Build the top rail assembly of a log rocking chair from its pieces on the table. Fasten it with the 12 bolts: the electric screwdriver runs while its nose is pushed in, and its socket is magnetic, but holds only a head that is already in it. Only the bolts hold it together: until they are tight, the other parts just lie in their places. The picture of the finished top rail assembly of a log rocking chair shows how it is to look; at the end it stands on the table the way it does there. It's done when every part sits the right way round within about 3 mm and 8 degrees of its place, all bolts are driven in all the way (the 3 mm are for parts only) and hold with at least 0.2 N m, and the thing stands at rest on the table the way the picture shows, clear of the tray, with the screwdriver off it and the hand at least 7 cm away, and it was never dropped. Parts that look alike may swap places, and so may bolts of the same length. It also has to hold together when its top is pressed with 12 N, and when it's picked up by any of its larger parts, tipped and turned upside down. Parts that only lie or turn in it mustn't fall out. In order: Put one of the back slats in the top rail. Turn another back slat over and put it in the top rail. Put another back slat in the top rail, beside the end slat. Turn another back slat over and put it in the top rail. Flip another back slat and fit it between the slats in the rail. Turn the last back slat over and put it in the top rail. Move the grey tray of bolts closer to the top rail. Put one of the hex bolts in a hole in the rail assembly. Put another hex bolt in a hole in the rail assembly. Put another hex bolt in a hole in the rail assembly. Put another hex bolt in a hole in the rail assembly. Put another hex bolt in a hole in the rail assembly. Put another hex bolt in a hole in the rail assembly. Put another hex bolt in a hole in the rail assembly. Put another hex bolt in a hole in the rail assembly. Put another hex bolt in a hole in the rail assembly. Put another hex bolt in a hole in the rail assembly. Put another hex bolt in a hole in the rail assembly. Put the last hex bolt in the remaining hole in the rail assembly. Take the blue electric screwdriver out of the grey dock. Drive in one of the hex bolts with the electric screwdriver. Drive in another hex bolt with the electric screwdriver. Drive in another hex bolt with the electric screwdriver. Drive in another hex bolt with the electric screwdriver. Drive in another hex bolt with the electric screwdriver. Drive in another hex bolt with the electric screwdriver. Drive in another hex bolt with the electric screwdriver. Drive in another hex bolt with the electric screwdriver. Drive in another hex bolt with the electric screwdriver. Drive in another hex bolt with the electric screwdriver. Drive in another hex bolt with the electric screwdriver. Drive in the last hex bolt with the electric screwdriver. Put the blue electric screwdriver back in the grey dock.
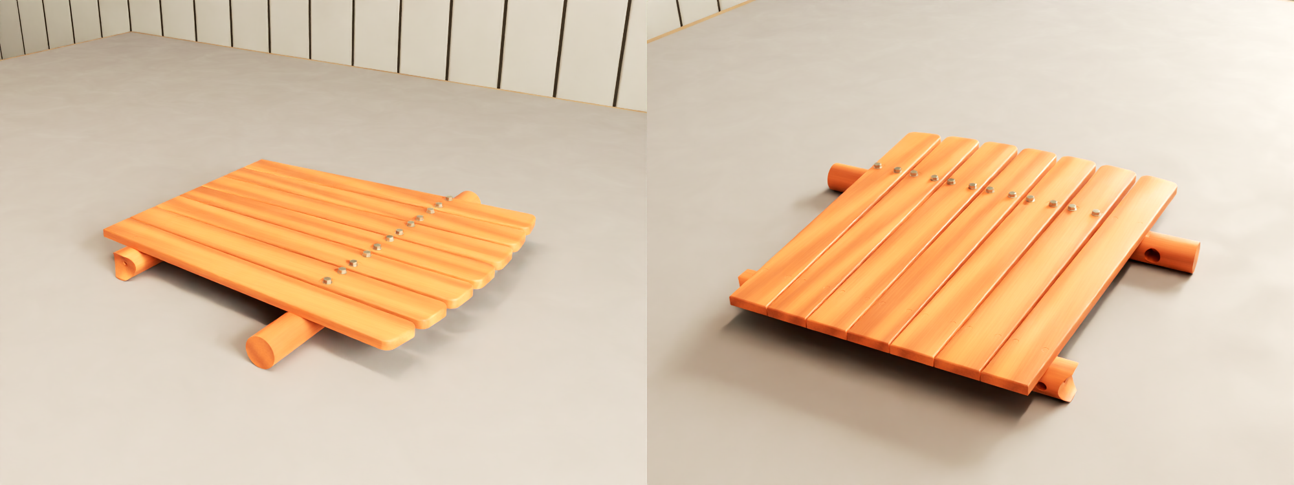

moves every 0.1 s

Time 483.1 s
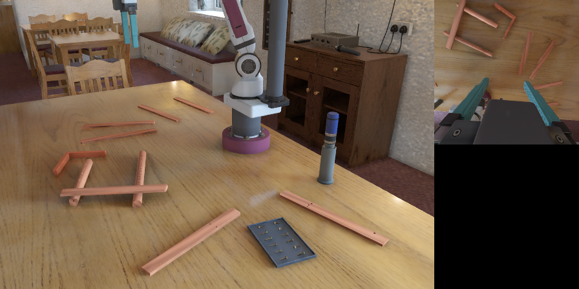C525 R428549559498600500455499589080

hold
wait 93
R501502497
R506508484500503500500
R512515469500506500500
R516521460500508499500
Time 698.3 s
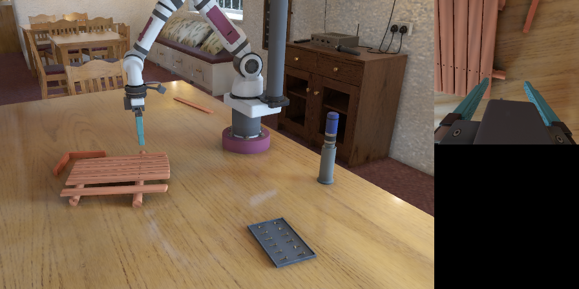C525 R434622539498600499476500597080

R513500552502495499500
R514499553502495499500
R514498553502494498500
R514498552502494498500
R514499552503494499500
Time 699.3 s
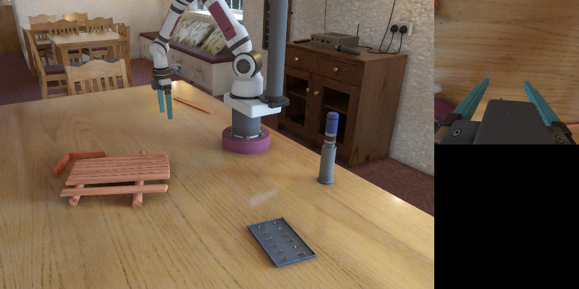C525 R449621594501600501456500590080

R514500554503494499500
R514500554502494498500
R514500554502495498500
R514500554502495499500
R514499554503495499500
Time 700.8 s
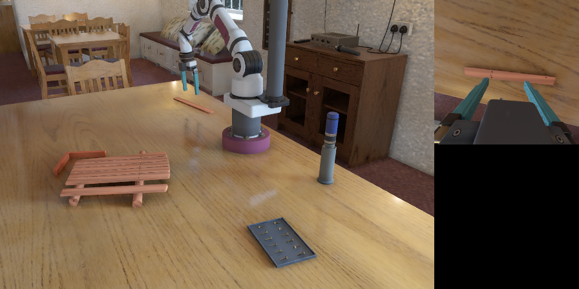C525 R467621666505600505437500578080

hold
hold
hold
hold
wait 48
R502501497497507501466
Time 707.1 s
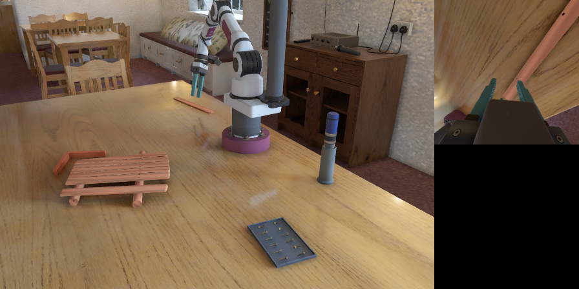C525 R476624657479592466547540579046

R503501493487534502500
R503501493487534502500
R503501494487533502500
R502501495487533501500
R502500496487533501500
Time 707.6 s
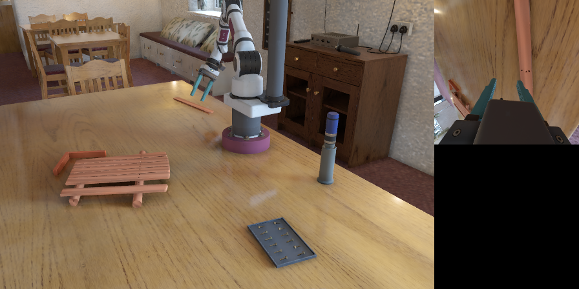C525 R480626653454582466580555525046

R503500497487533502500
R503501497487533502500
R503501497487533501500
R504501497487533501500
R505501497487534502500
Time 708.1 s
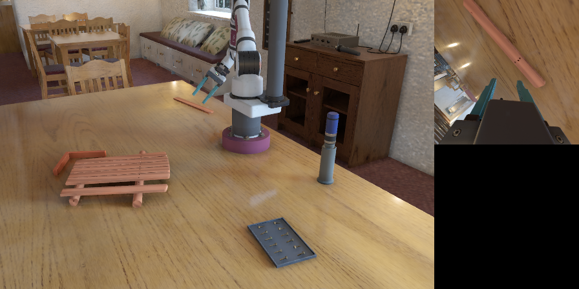C525 R482627649435574483574555461046

R505501498487534502500
R505501498487533501500
R505502498487533501500
R505503498487533501500
R506504498487533501500
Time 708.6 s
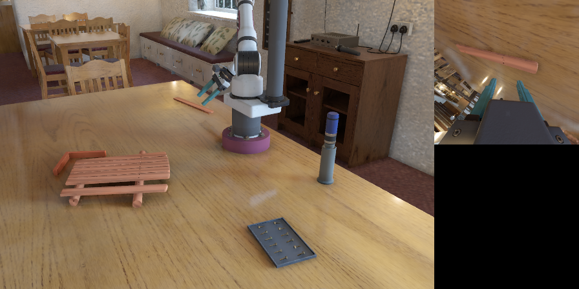C525 R484628645431571509532541414046

R507503498487533501500
R508504498488533501500
R508505498488533501500
R508506498487534501500
R508506497487534501500
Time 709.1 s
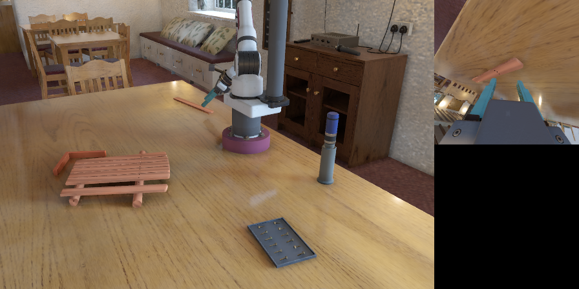C525 R486629642442575532472519406046

R508507496487534501500
R509509496488534501500
R509511497488533501500
R507511498490528501500
R504510499493518500500
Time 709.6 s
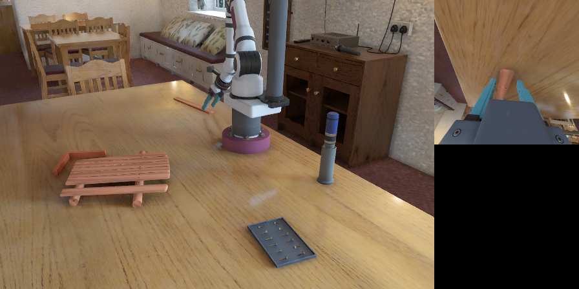C525 R488634641462582543425500434046

R502509500496509500500
R501509500
R500507500500501500500
hold
hold
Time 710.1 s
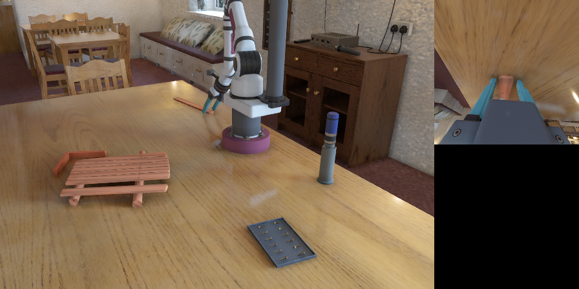C525 R488637641464583543422498438046

hold
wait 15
R500500500500500500460
R500500500500500500460
R500500500500500500460
R500500500500500500490
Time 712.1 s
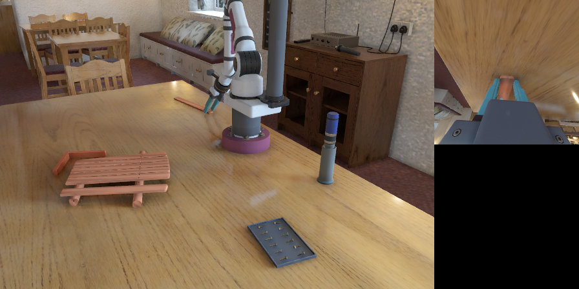C525 R488637641464583543422498438030

R500500500500500500490
R500500500500500500490
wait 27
R500495500
R500481500
R499468500501499501500
R498460500503497504500
R497458499504495508500
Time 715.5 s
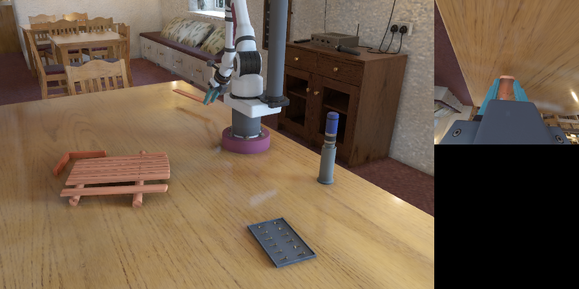C525 R488625641462581544423498436030

R495458498505491512500
R493459497505488514500
R491461497503484513500
R491464496501481510500
R491467493500477506500
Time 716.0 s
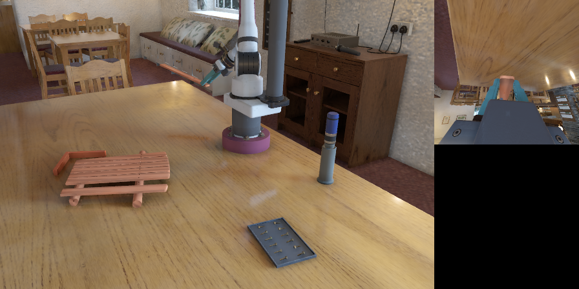C525 R486604639437568536442489419030

R492469492500474502500
R493472491500471496500
R494475490500469490500
R495478490500469484500
R496481491501470480500
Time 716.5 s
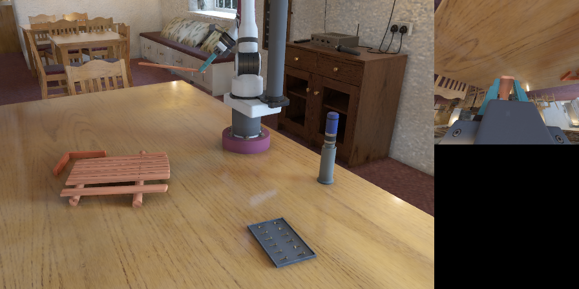C525 R484589635437577501489492401030

R497483491502472477500
R498484492503475475500
R498484494505478473500
R498483494507480472500
R497483495510482471500
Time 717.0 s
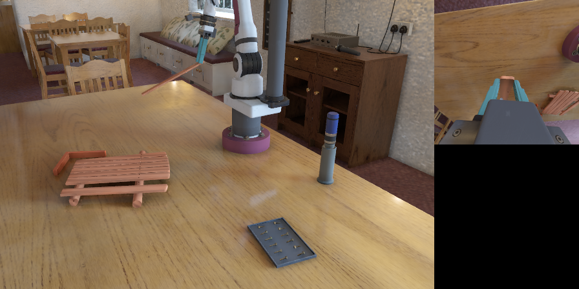C525 R483579631484598489531494405030

R497482497512484471500
R496481497514486471500
R495481498517487472500
R494481498520488473500
R492481498521488474500
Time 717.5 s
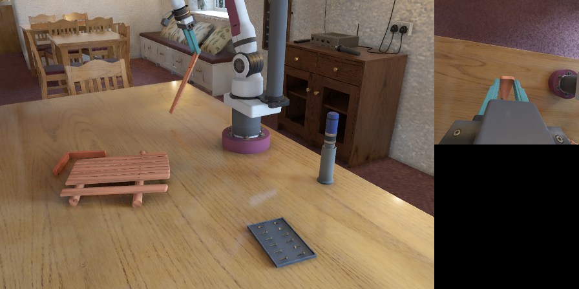C525 R480569629536591520552498415030

R489481497523487476500
R486483496524486477500
R484486495525486479500
R481489495525484480500
R480494494524482480500
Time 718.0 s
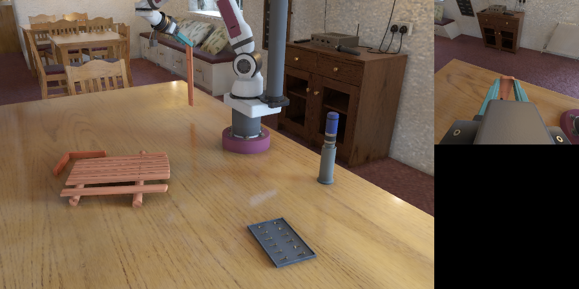C525 R471561626555550567574508433030

R481502493521483481500
R486512494517486483500
R491520496511490487500
R496526497505494493500
R497529495500498498500
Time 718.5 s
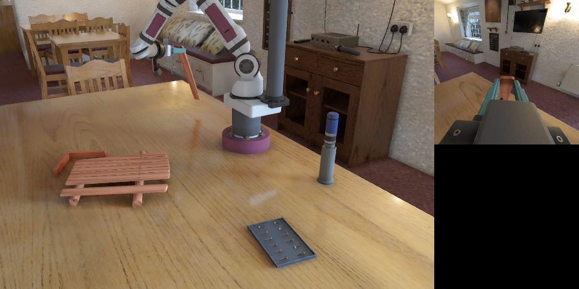C525 R465569623546515588589502453030

R494529488495500502500
R489528479491501504500
R483527468487500507500
R479528461483500509500
R479533460480500510500
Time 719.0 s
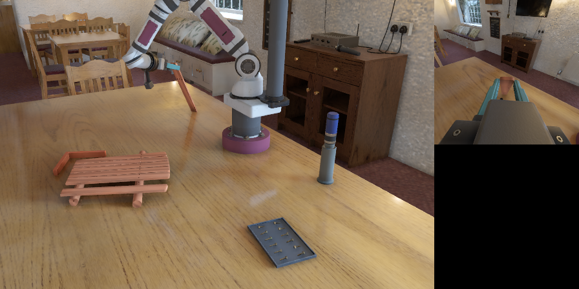C525 R458583610544533584588501453031

R480537461478500511500
R482541464476500512500
R483543467475500513500
R484547469475500514500
R486550472474500514500
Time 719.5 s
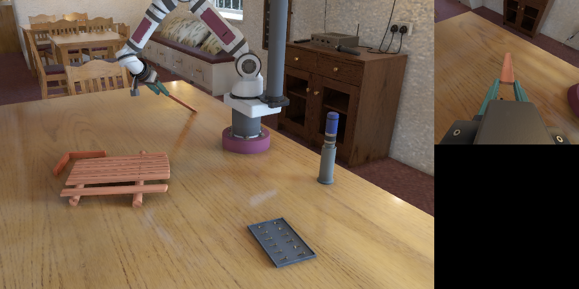C525 R449604592533570563588501453031

R488553477473500514500
R491551483474500514500
R493542489478500512500
R495532493482500509500
R496524496486500508500
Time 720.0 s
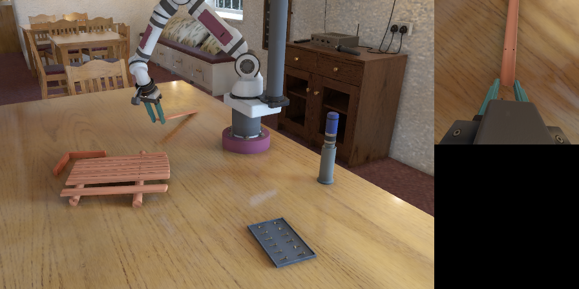C525 R445628585517594530588499453031

R497520498489500507500
R499518498489500506500
R499515499490500505500
R500508500
R500503500
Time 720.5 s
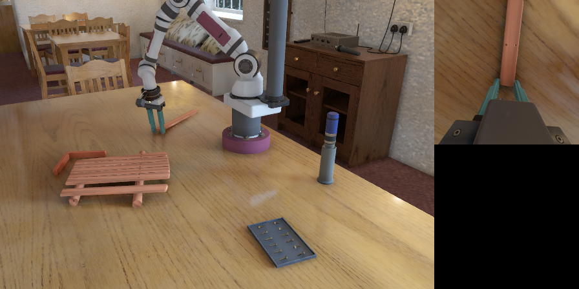C525 R445637585508599514589499453031

hold
hold
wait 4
R500500500500500500515
hold
hold
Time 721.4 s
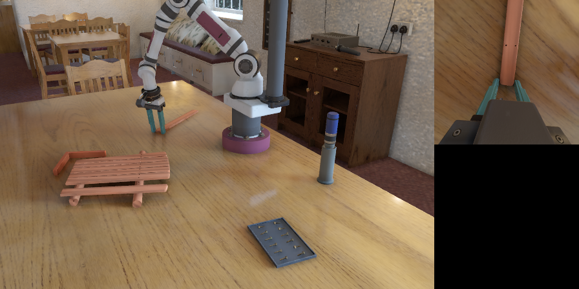C525 R445637584508599514588499453041

hold
hold
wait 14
R501496501
R502489503499500501500
R506486511498500501500
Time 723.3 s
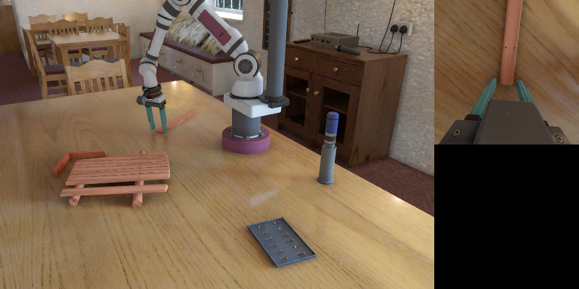C525 R446634586507599513589500453045

R512489523497500501500
R517494533497500501500
R519498538496500502500
R520501539496500502500
R520502536496500502500
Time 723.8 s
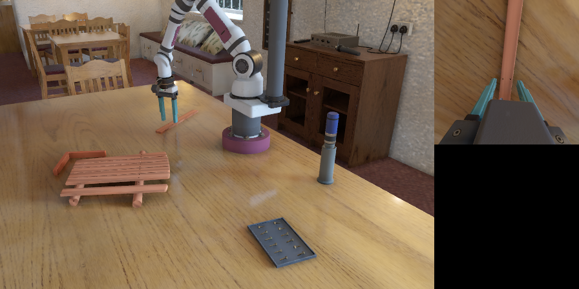C525 R455632604504600505589499454045

R517502532497500502500
R513501527498500501500
R509501520499500500500
R506503513
R503503507500500500500
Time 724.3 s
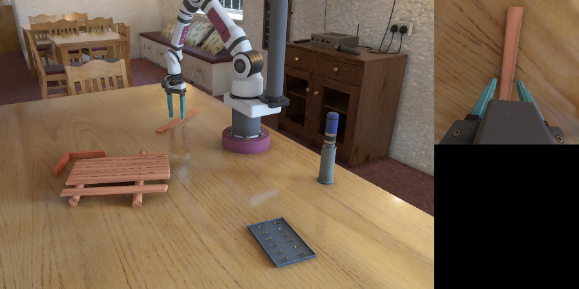C525 R461633615502600501589499454045

R502501503
hold
R500500500
hold
hold
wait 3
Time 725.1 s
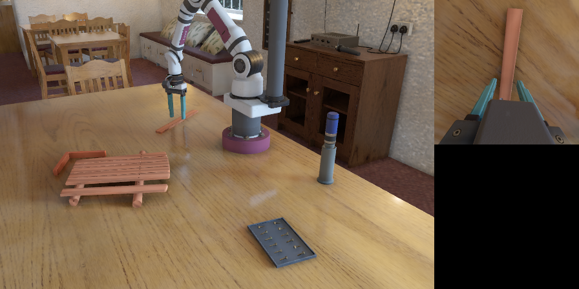C525 R461633615502600501589499454045

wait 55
R500502500
R500504499500501500500
R500506499
R501507498500501500500
R500505499
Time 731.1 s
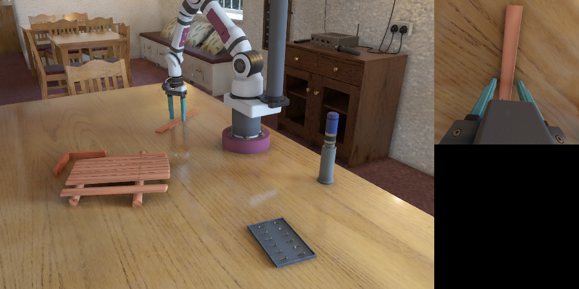C525 R461636615502600501588499453045

hold
R500500500
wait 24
R499501500
R499501500500501500460
R500501500500501500460
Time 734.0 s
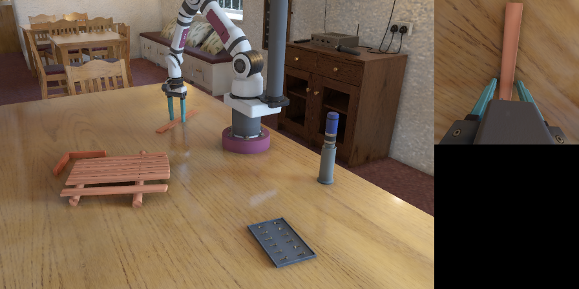C525 R461637615502600501588499452045

R500500500500500500460
R500500500500500500466
hold
hold
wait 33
R500494500500499500500
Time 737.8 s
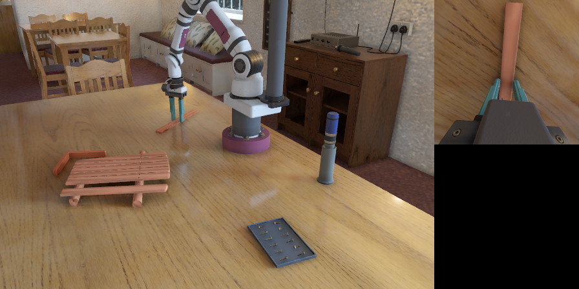C525 R461636615502600501588499452029

R500484500
R497477492500496500500
R492475479500491500500
R487480465500486500500
R484487454499483500500
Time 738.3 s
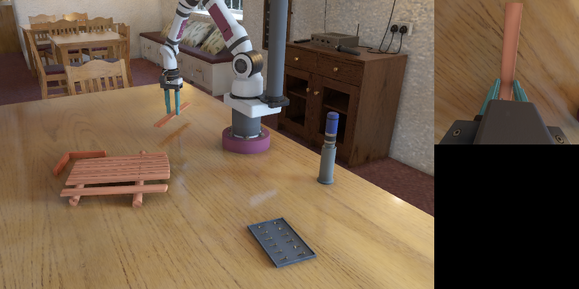C525 R457625604501600503594500466029

R482494449499480500500
R482498448499479500500
R482500449498477500500
R482500449498476500500
R482499448498475501500
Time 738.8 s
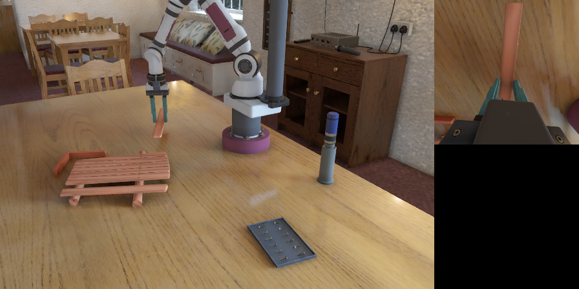C525 R447624579501600504600499507029

R482498446499474501500
R483498446499474500500
R485499445498473500500
R487500445498472500500
R489500445498472500500
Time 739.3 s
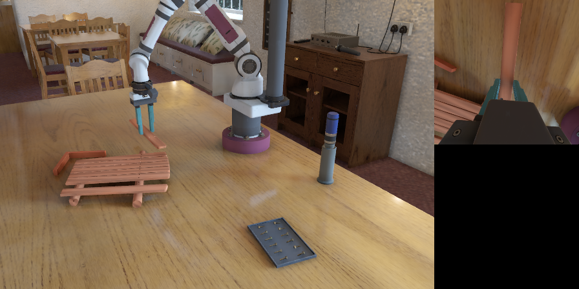C525 R438624551500600504585498553029

R491500444498473500500
R493499444499473501500
R494499445499473501500
R495499445498473500500
R495500445498474500500
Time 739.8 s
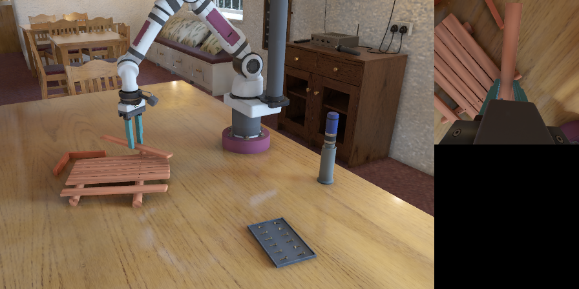C525 R434623523498600503549498587029

R495500444499475500500
R495500443499476500500
R495499442499477500500
R494499444498479500500
R494501446498481500500
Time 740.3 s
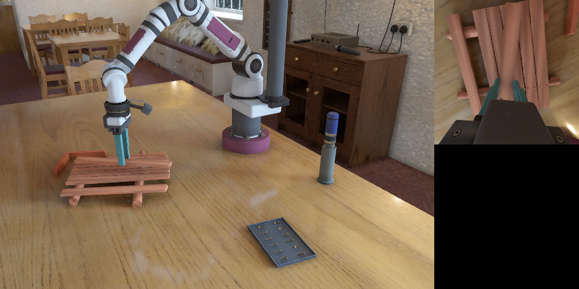C525 R430622494497600502511498599029

R496504452499485500500
R498507461499488501500
R499510474499492501500
R499513486499495500500
R500511495
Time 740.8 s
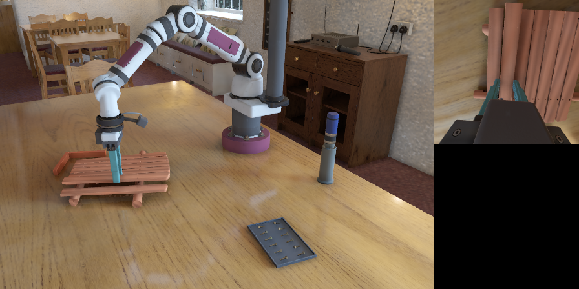C525 R428627479497600502494498600029

hold
R500502500
hold
hold
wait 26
R500500500500499501500
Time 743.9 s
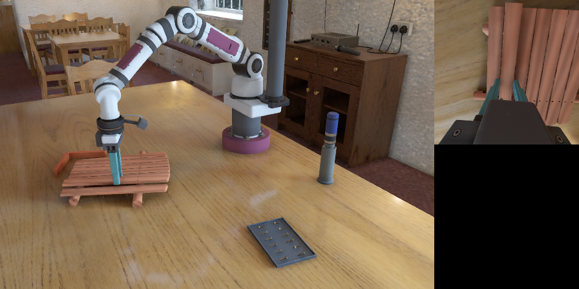C525 R428628479497600501494499600029

hold
R500502500
R500504500
R500504500
R500503500
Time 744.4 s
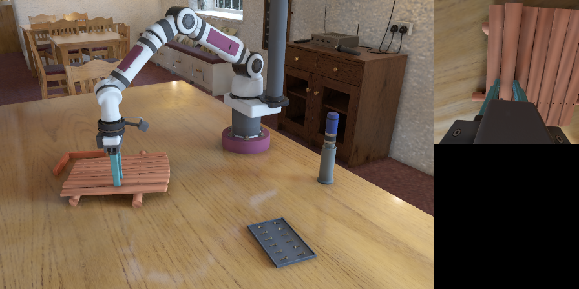C525 R428630479496600501493499600029

R500502500
hold
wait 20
R500500500500500500514
R500500500500500500508
hold
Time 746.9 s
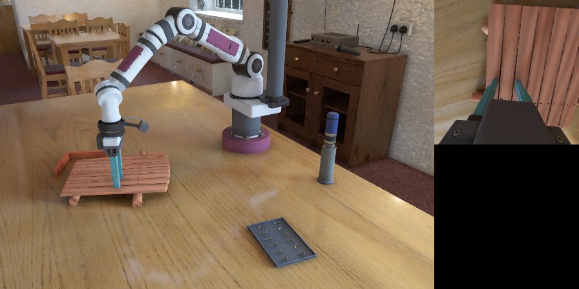C525 R428630479496600501493499600043

hold
hold
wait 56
R501500500500500500540
R503493499500498500540
R506483497500496500538
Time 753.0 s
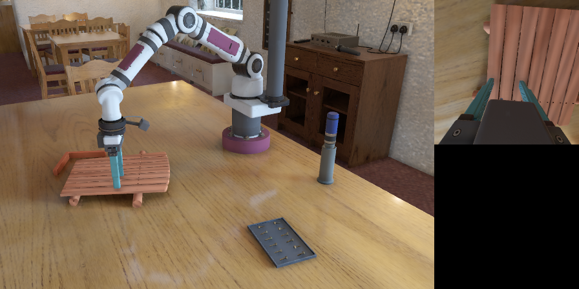C525 R429628478496600501491499600064

R518480491501492499500
R532484484502487499500
R543490479502482499500
R549495476502478498500
R550498475503476498500
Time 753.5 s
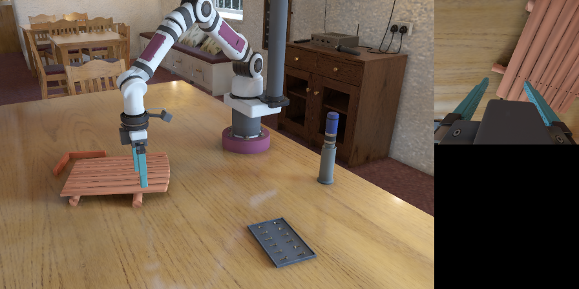C525 R448621468497600503462496592080

R549499475504474498500
R550500476504473498500
R551500476503472498500
R552500476503471497500
R551500477503470497500
